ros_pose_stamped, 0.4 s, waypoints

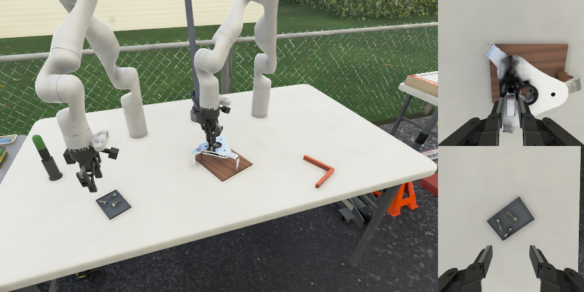R 506 -468 121, 0 0 -100, 98 -17 0, 61. L 364 -40 112, 0 0 -100, 93 37 1, 23. Camera 1204 -267 679, -78 24 -58, 30 95 0
right_pose: {position: {x: 0.5064, y: -0.4678, z: 0.1212}, orientation: {x: 0.766, y: 0.643, z: 0.001, w: 0.002}}
right_gripper: {position: 0.0607}
left_pose: {position: {x: 0.3638, y: -0.0396, z: 0.1116}, orientation: {x: 0.561, y: 0.828, z: 0.002, w: 0.001}}
left_gripper: {position: 0.0228}

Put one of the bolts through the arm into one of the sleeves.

right_pose: {position: {x: 0.5089, y: -0.4671, z: 0.1180}, orientation: {x: 0.750, y: 0.662, z: 0.002, w: -0.018}}
left_pose: {position: {x: 0.3632, y: -0.0390, z: 0.1163}, orientation: {x: 0.562, y: 0.827, z: 0.003, w: 0.000}}
left_gripper: {position: 0.0227}
